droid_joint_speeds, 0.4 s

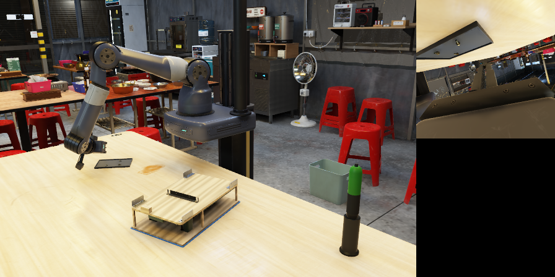R joints 10 81 70 -48 84 -23, 397 -227 827, -65 -63 -42, 70 -72 0, 6. Torso joints 588. Base. Camera 977 1285 1332, -58 -76 -29, -79 61 -3

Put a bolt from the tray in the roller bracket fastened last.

[-0.07, -0.40, 0.30, 0.11, 0.02, -0.13, 1.00, 0.000, 0.000, 0.000, 0.000]
